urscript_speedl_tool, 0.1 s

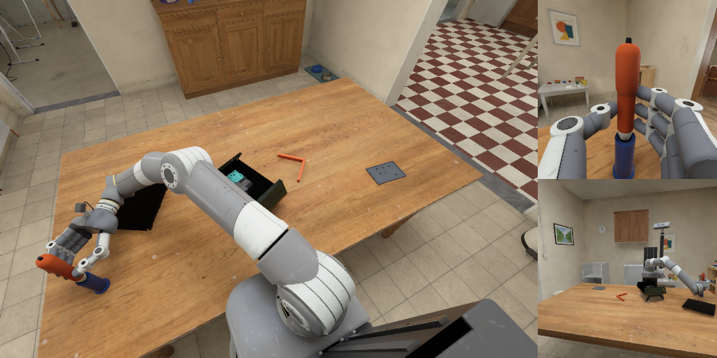R -536 623 181, -8 -1 -100, -100 1 8, 24, tips 0 -26 175, 30 21 177, 0 21 178, -30 21 178. Base. Camera 775, 0 79 62, 100 0 0

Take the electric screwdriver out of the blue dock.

speedl(in_tool([0.163, -0.008, -0.003, 0.00, 0.00, 0.00]), a=5)
rq_move(240)
set_thumb([0.000, 0.000, 0.000])
set_index([0.000, 0.000, 0.000])
set_middle([0.000, 0.000, 0.000])
set_ring([0.000, 0.000, 0.000])
set_base([0.000, 0.000, 0.00])
